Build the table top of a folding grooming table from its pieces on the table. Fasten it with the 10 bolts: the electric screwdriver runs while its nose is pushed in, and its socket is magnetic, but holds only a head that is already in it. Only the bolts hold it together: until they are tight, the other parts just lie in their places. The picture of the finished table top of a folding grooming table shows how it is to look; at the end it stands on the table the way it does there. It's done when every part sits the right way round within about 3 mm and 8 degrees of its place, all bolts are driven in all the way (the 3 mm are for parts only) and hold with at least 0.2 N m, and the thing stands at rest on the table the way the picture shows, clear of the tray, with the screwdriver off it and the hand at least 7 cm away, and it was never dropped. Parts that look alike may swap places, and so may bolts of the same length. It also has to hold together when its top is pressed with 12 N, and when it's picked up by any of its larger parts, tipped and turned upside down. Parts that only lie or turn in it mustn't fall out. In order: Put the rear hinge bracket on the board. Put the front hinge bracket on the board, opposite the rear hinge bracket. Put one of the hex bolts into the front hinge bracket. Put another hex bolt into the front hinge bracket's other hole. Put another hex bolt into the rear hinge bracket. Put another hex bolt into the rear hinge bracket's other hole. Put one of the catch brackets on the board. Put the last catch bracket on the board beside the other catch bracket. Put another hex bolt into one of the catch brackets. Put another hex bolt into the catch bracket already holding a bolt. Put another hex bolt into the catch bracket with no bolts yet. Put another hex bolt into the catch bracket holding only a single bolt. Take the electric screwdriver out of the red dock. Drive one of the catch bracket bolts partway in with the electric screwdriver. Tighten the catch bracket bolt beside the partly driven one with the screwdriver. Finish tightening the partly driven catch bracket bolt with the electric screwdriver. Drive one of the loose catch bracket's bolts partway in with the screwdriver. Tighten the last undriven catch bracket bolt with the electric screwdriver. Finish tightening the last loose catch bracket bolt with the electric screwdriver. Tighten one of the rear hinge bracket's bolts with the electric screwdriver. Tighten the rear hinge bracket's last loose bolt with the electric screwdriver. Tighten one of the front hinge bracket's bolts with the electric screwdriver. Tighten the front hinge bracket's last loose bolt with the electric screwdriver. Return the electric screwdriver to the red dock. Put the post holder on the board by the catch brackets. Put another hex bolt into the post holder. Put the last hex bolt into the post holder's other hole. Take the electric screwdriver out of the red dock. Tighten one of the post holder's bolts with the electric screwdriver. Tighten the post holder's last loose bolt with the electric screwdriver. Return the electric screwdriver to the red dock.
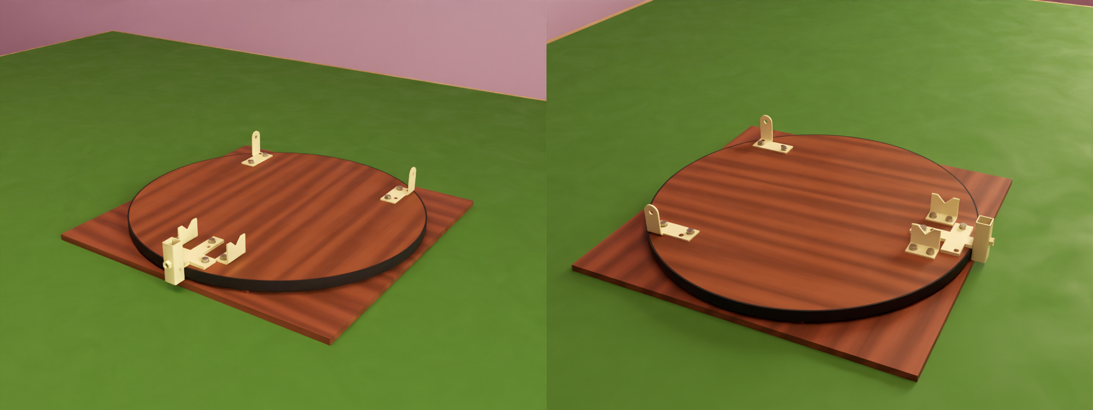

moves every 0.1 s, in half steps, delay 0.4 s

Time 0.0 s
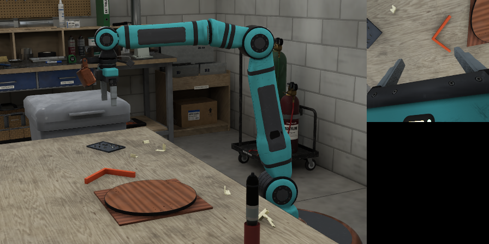C514 R428599737499600500541501409110

R502498500
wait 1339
R504496501
R514496513
R526496532500504502500
R544496556501510504500
R556496575503516505500
R566496587503520507500
R569496591503524507500
R570498596503526507500
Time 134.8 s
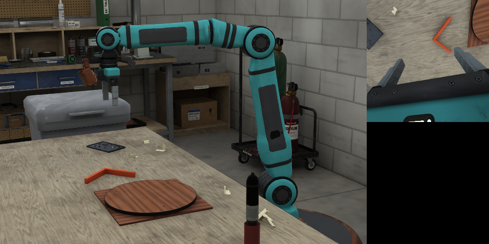C514 R429599738499600500541501409110

R570500598502526509460
R570504598502528509460
R572506596504528509460
R569522593504530509460
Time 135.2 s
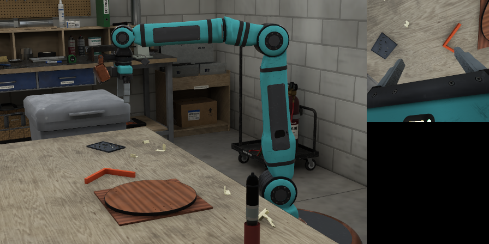C514 R441599755495600501529503404110

R564538588502530511460
R558560579502530511471
R551576571502530511500
R543592558502528509500
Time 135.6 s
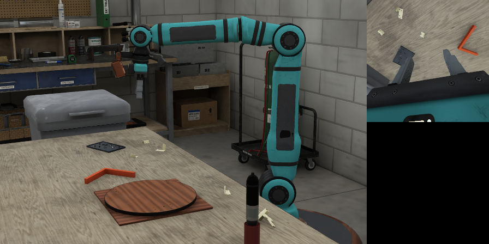C514 R453600771491600503514504401066

R538600546500528510500
R531606537500528510500
R532606535500528510500
R528604534500524510500
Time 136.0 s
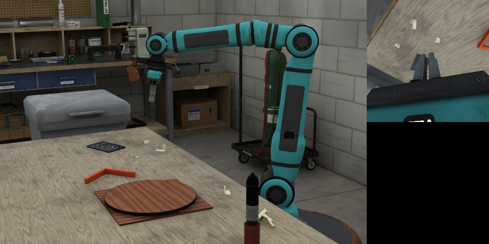C514 R465610788485599507492505400006

R526602532498522510500
R521592527498520508500
R518578522499516506500
R513560517501510504500
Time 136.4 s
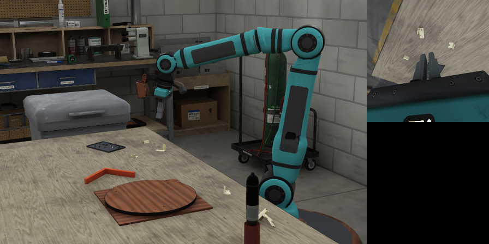C514 R471630796480598509473504404006

R505546513
R503528507500502502500
R501512504
hold
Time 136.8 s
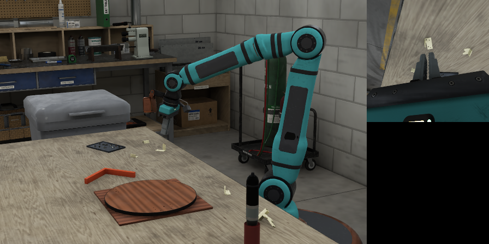C514 R475648802476597511461501408006

R502498500
hold
hold
hold
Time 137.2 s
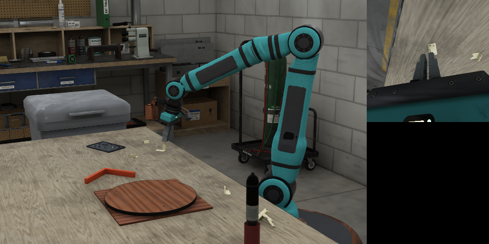C514 R476654803475596511459500409006

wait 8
R496508497
R489520496500502500500
R486532497
R490534500
R493528503
R498520502
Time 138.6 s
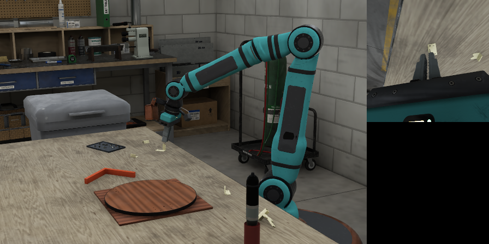C514 R475655803475596511459500409006

R498512502
hold
hold
R502496498500500500494
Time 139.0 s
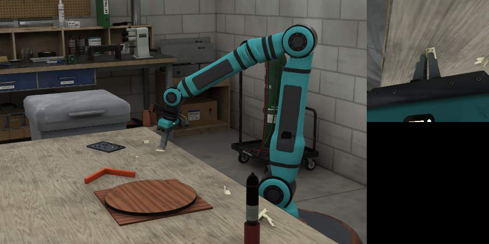C514 R473661803476596511458500409006

hold
hold
R502498500
hold
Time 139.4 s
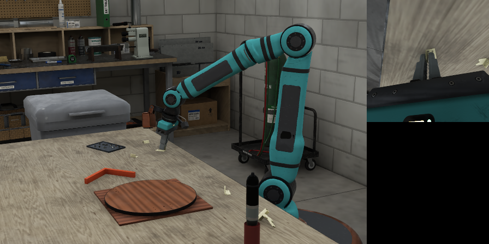C514 R473663804475596511458500409005

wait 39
R503484496500498500500
R502462490500494498500
R497440473503484496500
R489430453504472493500
R483438433504462493500
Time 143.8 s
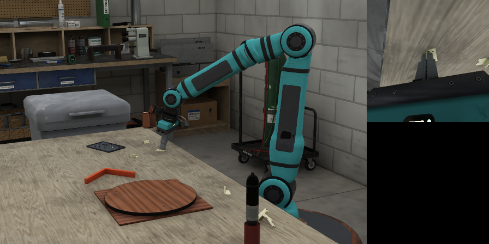C514 R473663803476596511458500409000

R480452416502458490500
R480470408502456490500
R476482405500456490500
R476492407500456492500
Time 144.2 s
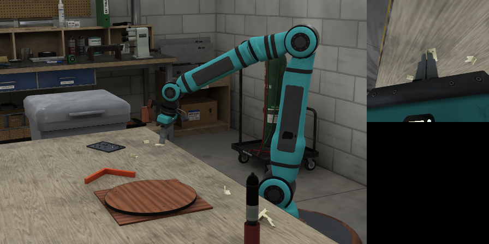C514 R472654799477597510467502406000

R477498410499458494500
R481502413499456494500
R482502417497456493500
R482498417497456493500
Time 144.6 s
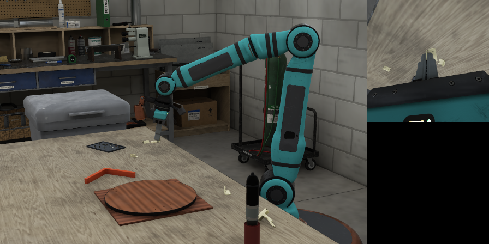C514 R468647783481598507494506400000

R482498417497456493500
R482498415497456493500
R482496417497456495500
R482496419497456495500
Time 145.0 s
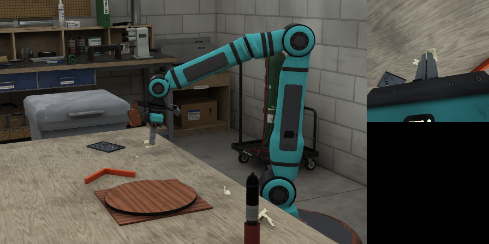C514 R464647769484599503518506402000

R483498421497456495500
R481498421495456495500
R479498420495456497500
R479500422495456497500
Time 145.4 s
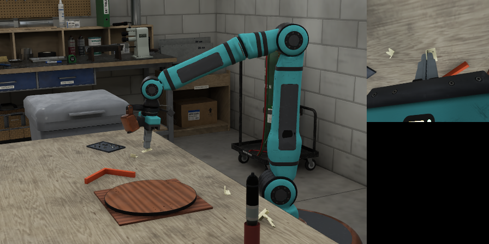C514 R460647751489599498548504413000

R479500422494456499500
R481502423494456499500
R481500421494456499500
R482500419492458498500
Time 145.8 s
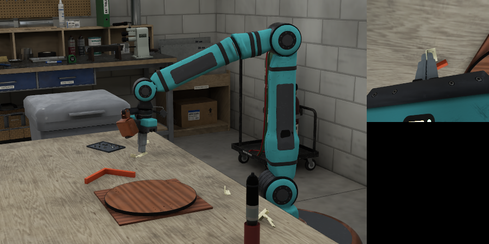C514 R456647736493600494571501430000

R480498418492458498500
R480498416492456498500
R482498417492456500500
R482500415492456500500
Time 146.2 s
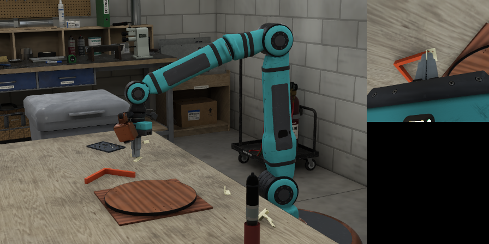C514 R452647722496599490588498453000

R481496413492458500500
R479498410492458500500
R477496410489458502500
R476500407489458502500
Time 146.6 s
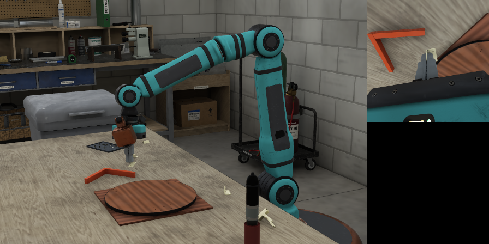C514 R448647708500599486597496476000

R477502403489458504500
R477512410489460504500
R480524425491466502500
R486534450491474502500
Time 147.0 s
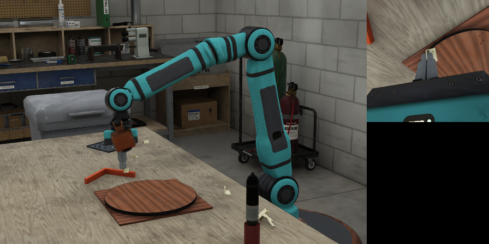C514 R444647689505598482600496507000

R493540474496484501500
R498530491
hold
R502502500498500500500
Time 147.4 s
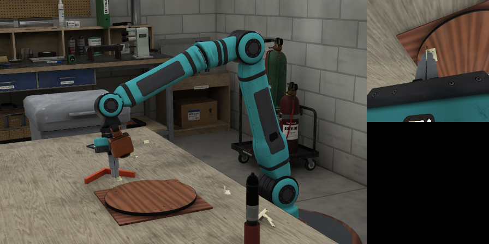C514 R440649674508597478595499530000

hold
hold
hold
hold
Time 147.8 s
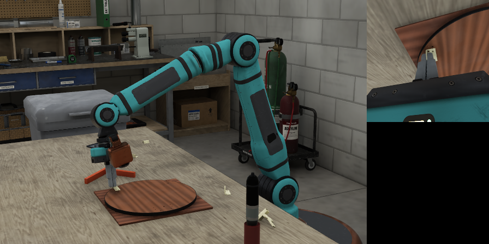C514 R438656669510597477592500540000

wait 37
R499492504
R499484506498500500500
R498486508
R500500508
R501508504
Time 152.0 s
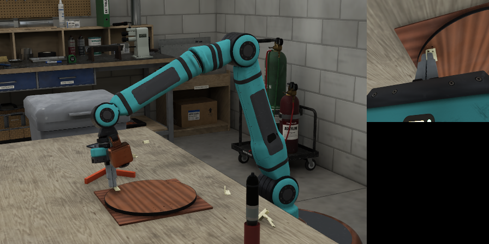C514 R438656669510597476592500540000

hold
hold
hold
hold
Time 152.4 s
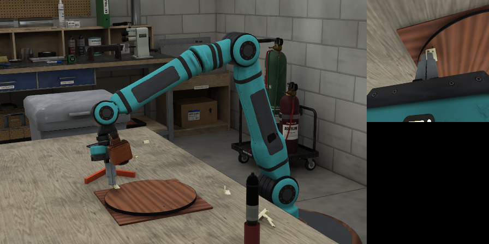C514 R438655670510596475592500540000

hold
hold
R500498502
hold
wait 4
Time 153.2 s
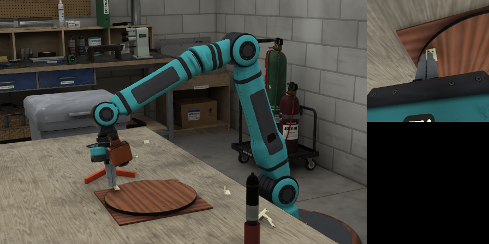C514 R437656670510596475592500540000

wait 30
R502498500
R502504502
R502508502
R502510502
R502508500
hold
R502502500
hold
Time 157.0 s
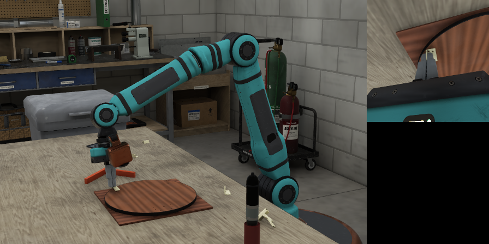C514 R437657670510596475592500540000

hold
hold
hold
hold
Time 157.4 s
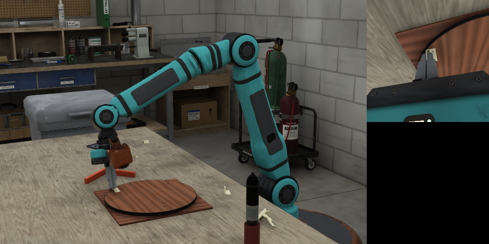C514 R438658670510596475592500540000

hold
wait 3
R500500500498500502500
hold
hold
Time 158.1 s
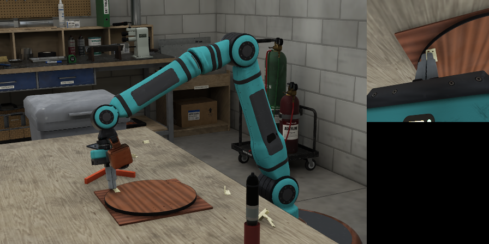C514 R438658670510596475592500540000

hold
hold
hold
hold
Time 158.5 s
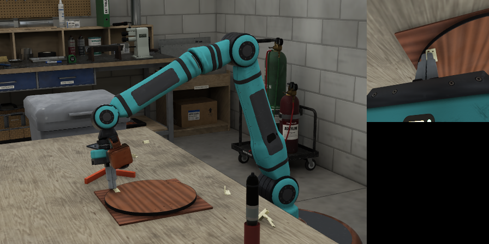C514 R438658670510596475592501539000

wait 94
R500500500500500500514
R500500500500500500507
hold
hold
R504494503
R501476504
R500454508
